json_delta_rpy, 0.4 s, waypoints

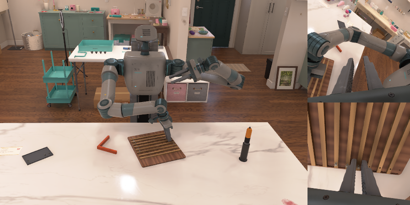R 534 149 790, -13 24 -96, -95 -32 5, 13. L 434 160 1150, -1 -91 -42, -70 -29 65, 24. Base. Camera 1974 -41 1775, -89 5 -45, 5 100 3

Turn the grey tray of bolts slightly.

{"right": {"position": {"x": 0.5, "y": -1.0, "z": 6.9}, "rotation": {"roll": 0.0, "pitch": 0.1, "yaw": 0.5}}, "base": {"forward": 0.0, "left": -0.1, "turn_left": 0.0}}
